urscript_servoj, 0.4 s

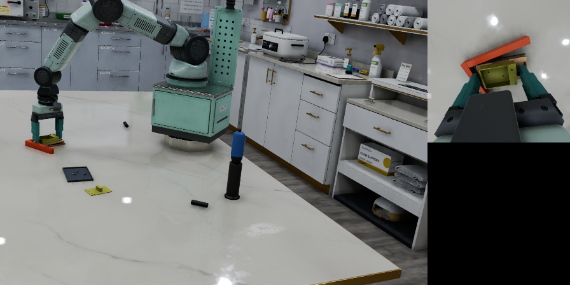R joints 33 62 -22 94 39 31 32, 340 -414 34, 0 0 -100, -94 35 0, 82. Camera 1778 732 598, -90 -32 -29, -36 93 10
servoj([0.5755, 1.0894, -0.3832, 1.6401, 0.6822, 0.5453, 0.5599])
rq_move(33)

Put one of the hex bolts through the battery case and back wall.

servoj([0.5702, 1.0724, -0.3919, 1.6468, 0.6758, 0.5574, 0.5643])
